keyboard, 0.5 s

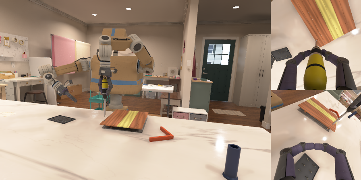R -371 257 1037, 80 59 -11, 18 -40 -90, 0, tips 0 -11 127, 0 2 125. L -170 169 929, 0 100 3, 77 2 -64, 25, tips 0 22 145, 0 -20 146. Base. Camera 378, 1 16 99, 100 -4 0

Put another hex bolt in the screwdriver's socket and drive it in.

R> a68 f73 s4 i4 q8 j37 z5 thumb 0 -5 6 index 0 16 10 L> d2 s4 x15
